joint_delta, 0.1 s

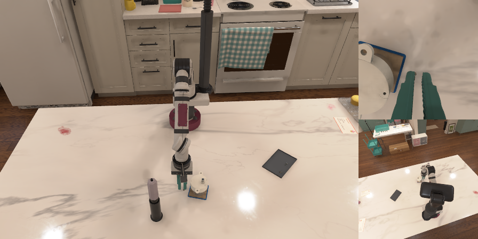R joints 4 48 90 -13 49 166, 453 -32 35, 0 0 -100, -5 -100 0, 11. Camera 1133 -48 964, -77 1 -64, 3 100 -2

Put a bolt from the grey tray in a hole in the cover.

R495519498506480510500
